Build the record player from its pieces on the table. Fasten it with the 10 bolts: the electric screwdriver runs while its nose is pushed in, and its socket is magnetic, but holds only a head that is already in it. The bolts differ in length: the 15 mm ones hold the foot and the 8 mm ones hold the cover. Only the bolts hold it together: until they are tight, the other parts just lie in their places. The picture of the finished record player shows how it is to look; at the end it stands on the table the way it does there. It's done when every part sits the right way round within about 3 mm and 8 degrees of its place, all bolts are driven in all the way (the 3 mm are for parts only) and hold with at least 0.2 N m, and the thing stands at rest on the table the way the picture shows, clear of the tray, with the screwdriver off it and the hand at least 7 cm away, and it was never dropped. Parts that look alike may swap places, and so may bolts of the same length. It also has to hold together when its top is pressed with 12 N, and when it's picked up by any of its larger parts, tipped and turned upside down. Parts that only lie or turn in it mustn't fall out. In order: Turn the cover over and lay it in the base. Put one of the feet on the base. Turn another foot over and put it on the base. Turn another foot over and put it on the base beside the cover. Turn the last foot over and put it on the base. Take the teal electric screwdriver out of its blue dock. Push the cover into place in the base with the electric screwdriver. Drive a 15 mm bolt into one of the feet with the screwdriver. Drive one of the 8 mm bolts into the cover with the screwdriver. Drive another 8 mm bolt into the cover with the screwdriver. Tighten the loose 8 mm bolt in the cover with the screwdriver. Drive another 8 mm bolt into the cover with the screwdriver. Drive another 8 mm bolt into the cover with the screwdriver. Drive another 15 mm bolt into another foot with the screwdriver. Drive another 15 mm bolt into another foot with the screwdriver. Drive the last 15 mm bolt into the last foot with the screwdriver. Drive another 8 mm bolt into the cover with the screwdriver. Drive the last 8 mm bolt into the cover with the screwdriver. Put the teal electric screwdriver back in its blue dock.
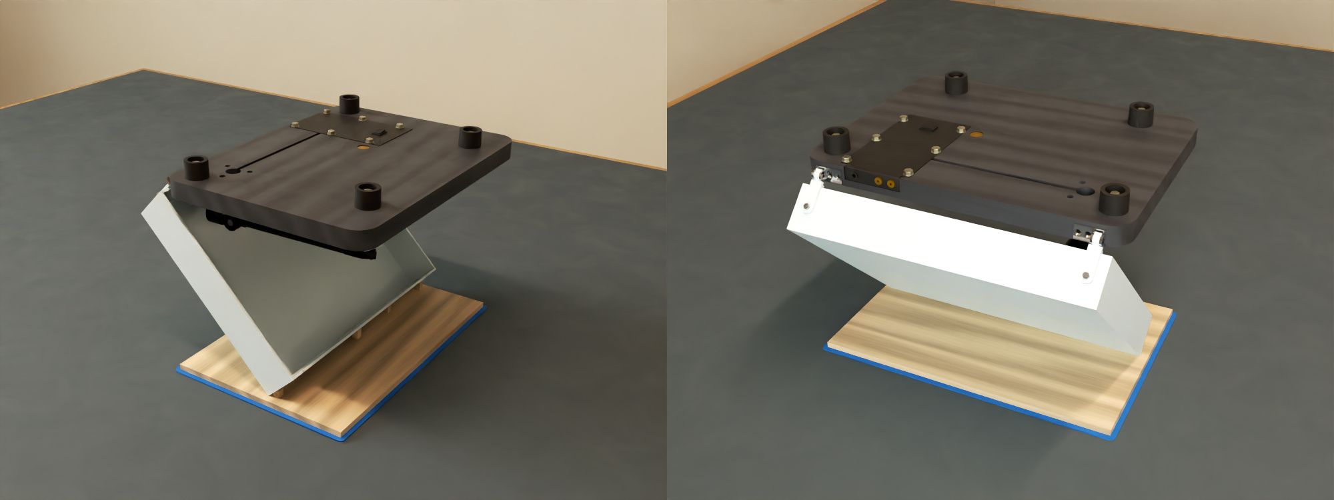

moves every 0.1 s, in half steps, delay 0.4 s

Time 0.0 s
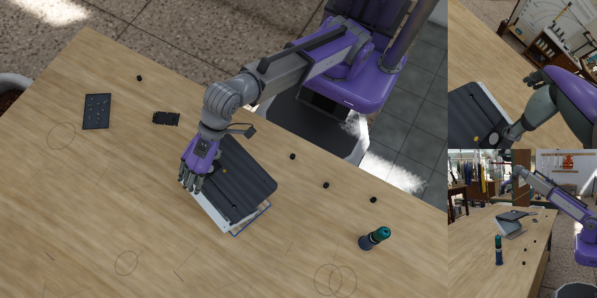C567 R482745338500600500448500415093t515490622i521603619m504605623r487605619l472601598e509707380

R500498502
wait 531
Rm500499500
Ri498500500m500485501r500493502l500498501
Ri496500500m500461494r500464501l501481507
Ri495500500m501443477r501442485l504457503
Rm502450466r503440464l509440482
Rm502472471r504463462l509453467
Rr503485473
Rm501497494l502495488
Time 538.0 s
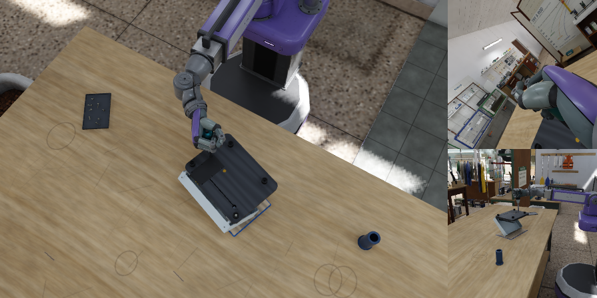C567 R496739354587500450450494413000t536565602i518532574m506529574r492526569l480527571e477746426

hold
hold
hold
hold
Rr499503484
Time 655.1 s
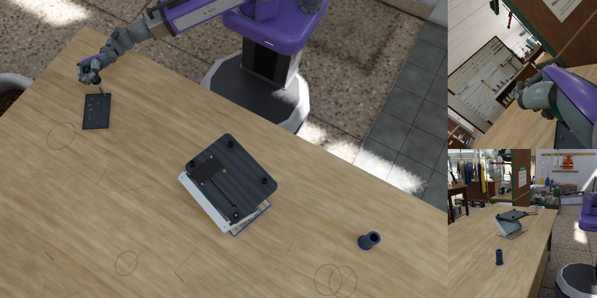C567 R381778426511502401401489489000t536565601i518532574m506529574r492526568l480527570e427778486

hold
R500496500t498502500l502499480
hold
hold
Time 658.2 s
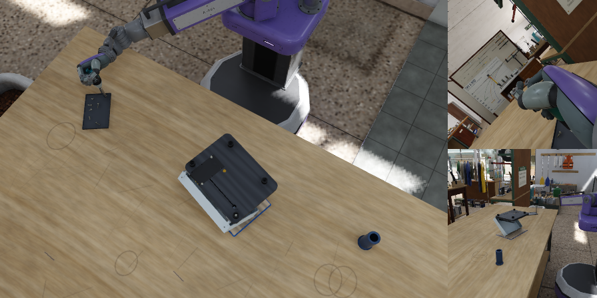C567 R382780427517502402402489483000t536565601i518532574m506529574r492526568l480527570e424780488

R496500501500514500500
R492500500500522500500
R491498498500530500500
R491500498500532500500
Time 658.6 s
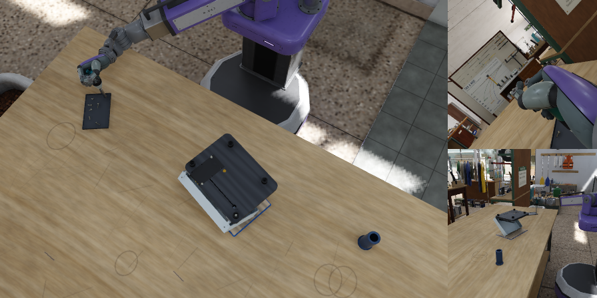C567 R382781427516501401402489484000t536565601i518532574m506529574r492526568l480527570e424781488

R491500498500528500500
R494500500500522500500
R496498501500514500500
R501498504
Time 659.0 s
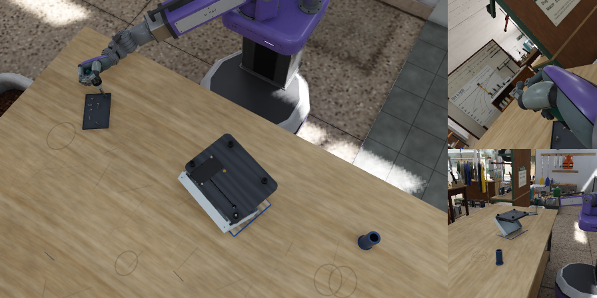C567 R379781426500502400401488500000t536565601i518532574m506529574r492526568l480527570e428781486

R506498507
R509498510500502498500
R509498510
R507498511
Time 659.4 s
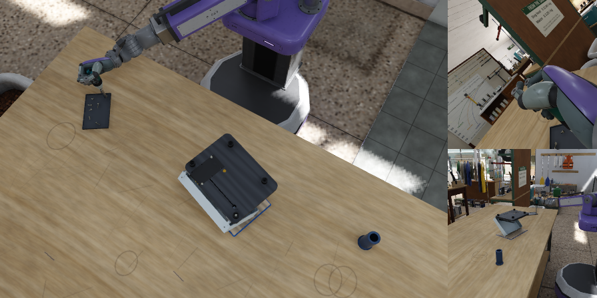C567 R378781427487502401401488512000t536565601i518532574m506529574r492526568l480527570e433781482

R504496509l502499480
R504496507
R503494503
R502490501
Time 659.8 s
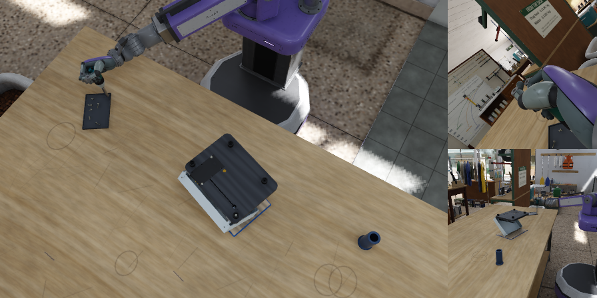C567 R379781428486502401402489513000t536565601i518532574m506529574r492526568l480527570e435780483

R500488498
R499492496
R496496491506500499500l502500480
R489500480513500493500
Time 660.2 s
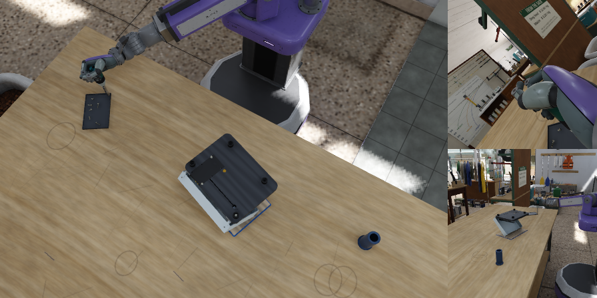C567 R380781429486502401402489514000t536565601i518532574m506529574r492526568l480527570e436780484

R479506468522502488500
R473514459529504482500
R470522454534504481500
R470526454534504481500
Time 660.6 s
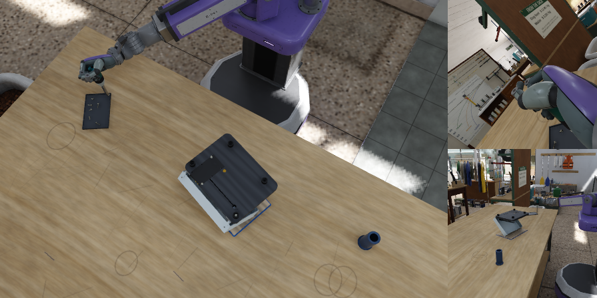C567 R379780428486504401401489513000t536565601i518532574m506529574r492526568l480527570e436779484

R469530458536504480500
R470534462536506478500
R469536467536506478500l503500480
R471540468536506478500
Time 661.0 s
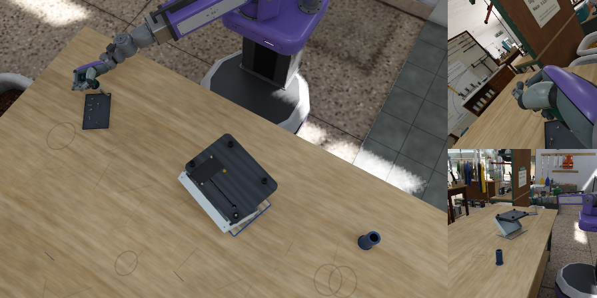C567 R373784419487524404401499514000t536565601i518532574m506529574r492526568l480527570e431773477

R472544470538506478500
R472548472540506477500
R475550475538504478500
R478550479538504478500l502500480
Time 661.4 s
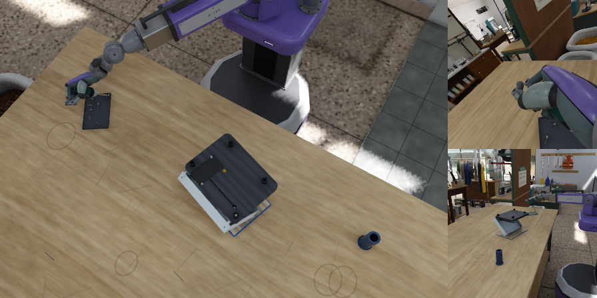C567 R367792412489546412402509517000t536565601i518532574m506529574r492526568l480527570e424767466

R482550480538504478500
R485552483538504478500
R486554487536504478500
R490550492532504481500
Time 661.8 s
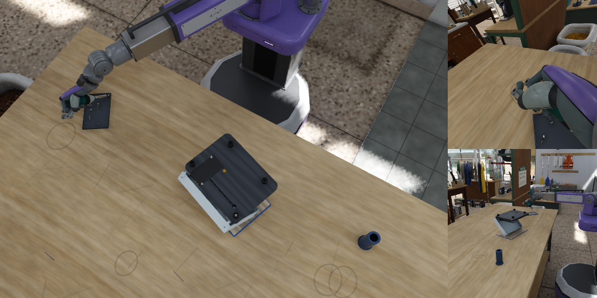C567 R362804407495567426405519524000t536565601i518532574m506529574r492526568l481527570e415765454

R493538496527502485500
R496524499518502491500
R500512500511500495500
hold
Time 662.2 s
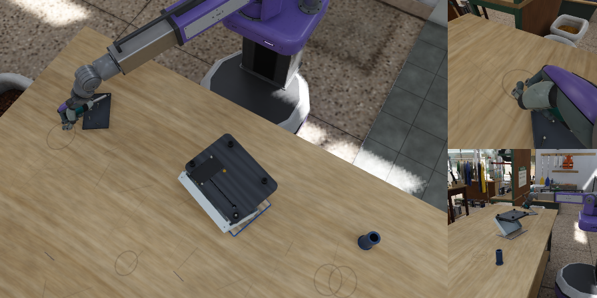C567 R359815404504583444409526532000t536565601i518532574m506529574r492526568l480527570e406766441

R502498501
hold
Rt498503499
hold
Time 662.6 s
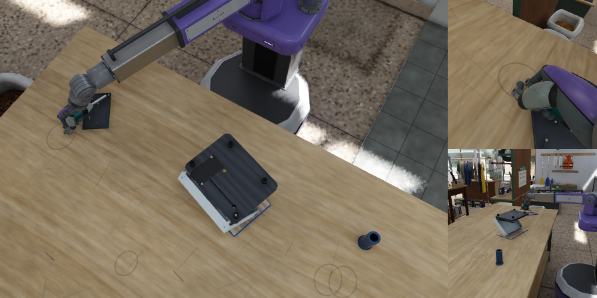C567 R359821404509588453411528536000t536565601i518532574m506529574r492526568l480527570e401768435

hold
Rr499502485
Rt499502499
hold
Rr500502485
hold
hold
hold
hold
hold
Rt498501499l502500481
hold
hold
Rr500502486
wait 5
R504496501499498494500
R510496499493494489500t499502500
R514496498490490484500
R518496497487486483500
R515494496487486483500
R514494498490488484500
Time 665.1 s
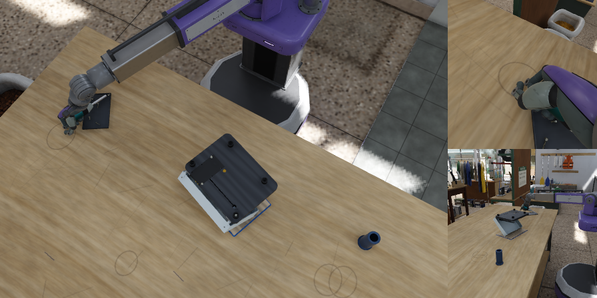C567 R359821404510588453411529535000t535565601i518532574m506529574r492526568l480527570e401768435

R511494501493492489500
R507498504
R503500505501500498500t498502498
R501500506
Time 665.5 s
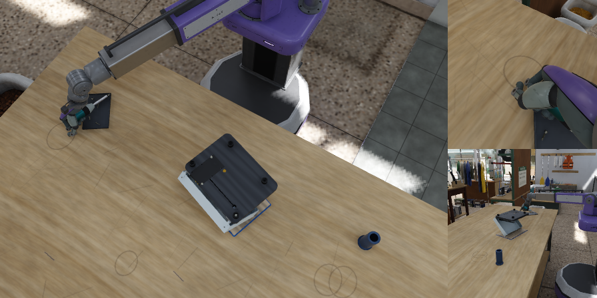C567 R362821402523581446412541525000t536565602i518532574m506529574r492526568l480527570e398768439

R503498505
R504496507
R501498506503502505500
R498500507507506511500
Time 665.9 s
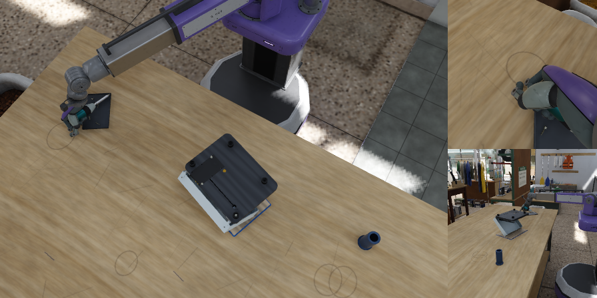C567 R364821402529578445414546520000t536565602i518532574m506529574r492526568l480527570e397768440

R495502505510508516500
R493502506511508518500
R495500505511510518500
R496500507511510518500t499502500r499502486
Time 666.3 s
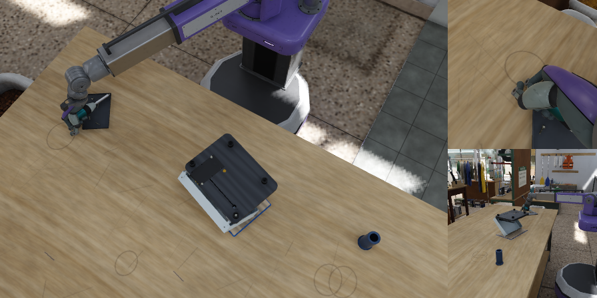C567 R364821403528579445413545521000t535565601i518532574m506529574r492526568l480527570e397768441

R494500508514512521500
R492502508516512523500
R499498504507506511500
R506496500494496491500
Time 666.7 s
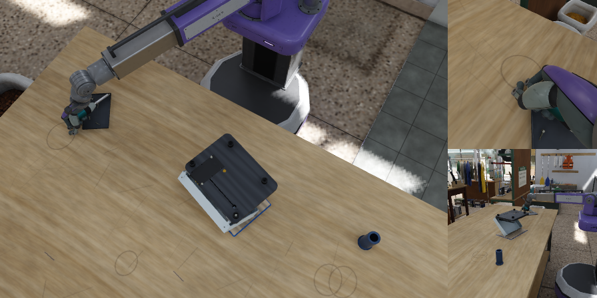C567 R362822404516585450410534529000t535565601i518532574m506529574r492526568l480527570e401769438

R512494497484490477500
R514492497483490475500
R508494500491496490500
R497498505504506509500t499502498l503500480
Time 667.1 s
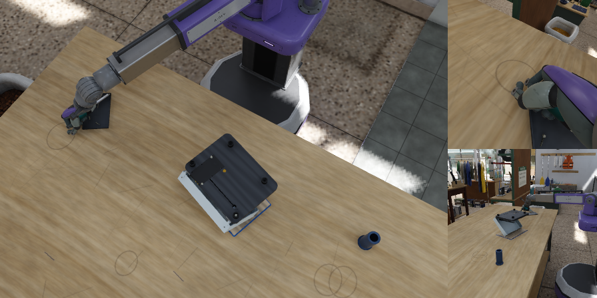C567 R360823405504590457409521536000t536565602i518532574m506529574r491526568l480527570e406770434

R492500508514512523500r500502487
R492498508517514527500
R499496504507508511500t498502499
R506496500494498491500
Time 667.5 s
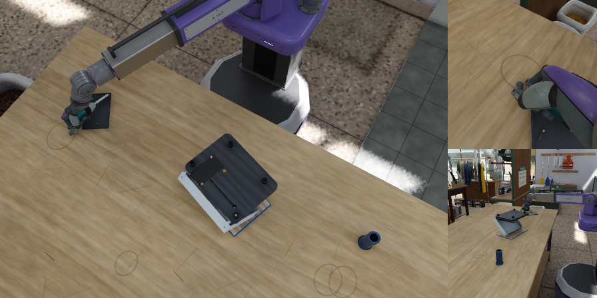C567 R363822404518585450411535528000t536565602i518532574m506529574r491526568l480527570e401768438

R512494497484490477500l502499481
R514492497483488473500
R515490496480488472500
R514490497483490473500
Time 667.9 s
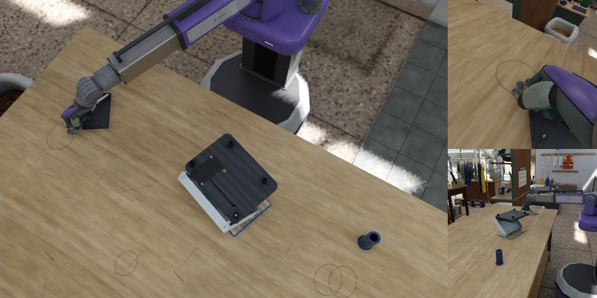C567 R361822405504590457409521536000t536565601i518532574m506529574r492526568l481527570e406770435

R506494499493496489500
R495500503508504508500
R489502507516512523500
R487502507519514526500
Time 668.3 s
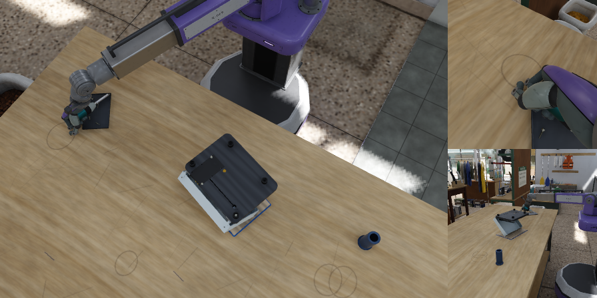C567 R363822404522583448412539525000t536565601i518532574m506529574r492526568l480527570e400768439

R489502507520514528500
R490502509519512526500
R497498505507506511500t499501500
R506494499494496491500
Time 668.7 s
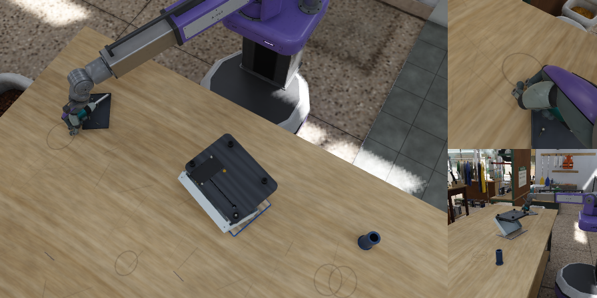C567 R363822404520584449411538527000t535566601i518532574m506529574r492526568l480527570e400768439

R513492495486490479500
R515492494483488475500
R506494499493494489500
R495498505506504509500
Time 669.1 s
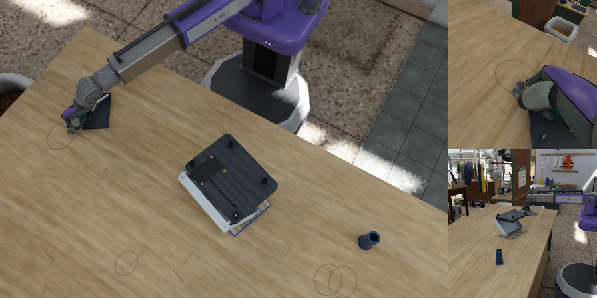C567 R360823405504590457409521536000t536565602i518532574m506529574r492526568l480527570e406770435

R493498506510508514500l502500481
R497496503
R497492497t499502499
R496490493
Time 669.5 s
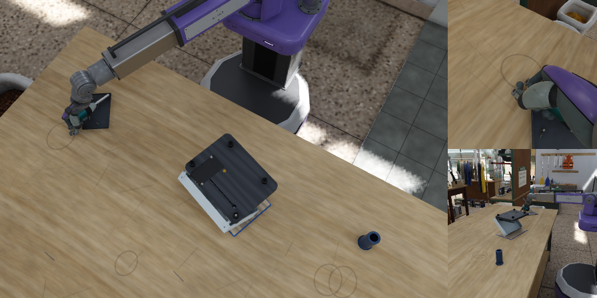C567 R363822404518585450411535528000t536565602i518532574m506529574r492526568l480527570e401769438

R493486489
R491484488
R491486488
R494488491t498502499
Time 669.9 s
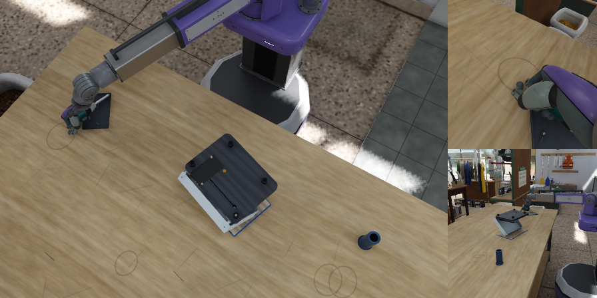C567 R361822404511587453410529533000t536565602i518532574m506529574r492526568l480527570e403769436

R497492495
hold
hold
hold
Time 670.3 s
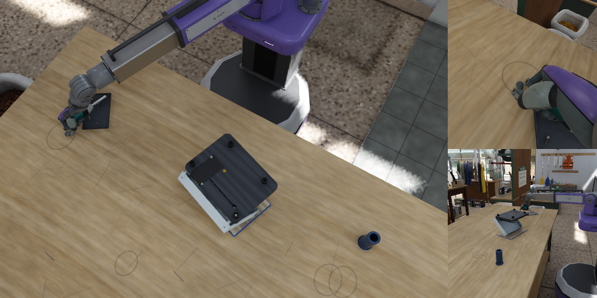C567 R359820402511587453410529533000t536565602i518532574m506529574r492526568l480527570e401767434

hold
Rr500502488
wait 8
Rt499502498
hold
Rl503500481
hold
Rt499501500
Rr499502488
Rl502499481
hold
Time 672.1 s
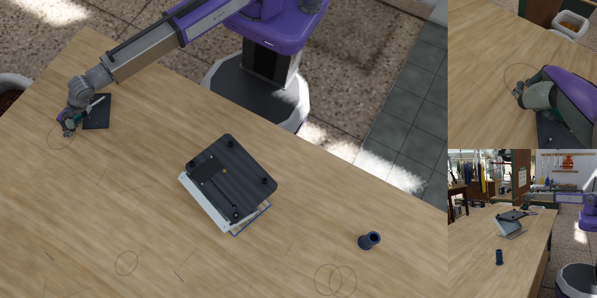C567 R359820401511587453410529533000t535565602i518532574m506529574r492526568l480527570e401767433

hold
hold
hold
hold
hold
Rr500502488
Rt498501500
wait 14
R502494501t499501499
R502490501
R506484500500498500500
R515476496498496500500t499501500
R527468491497494503500
R540458488493492504500
R551454483490488502500l502500481
R566448477486484503500
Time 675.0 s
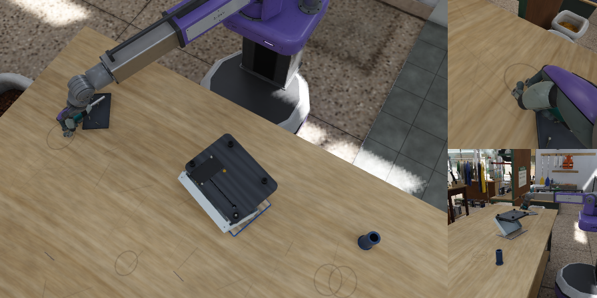C567 R359819401511587452410529532000t536565601i518532574m506529574r492526568l480527570e401766433

R575446470483482504500t499502499
R582444466478482504500
R583444468478482502500r500501488
R584446466478482502500
